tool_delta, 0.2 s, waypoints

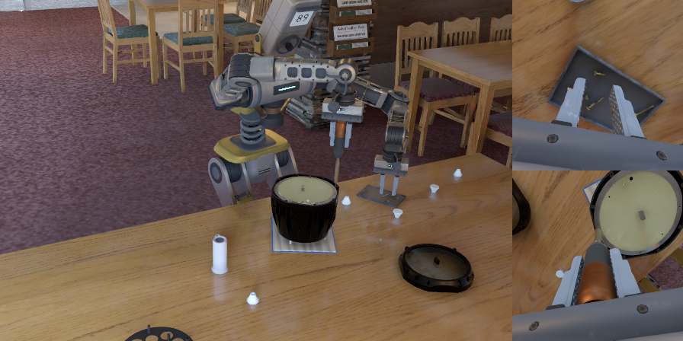R 256 665 1573, 0 100 0, -97 0 23, 31. L 477 947 1815, 0 100 0, -96 0 27, 30. Base. Camera 991, 1 44 90, 100 -2 0

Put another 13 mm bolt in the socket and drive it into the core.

R500500499500500500469 L500500502500500500500 B500500500
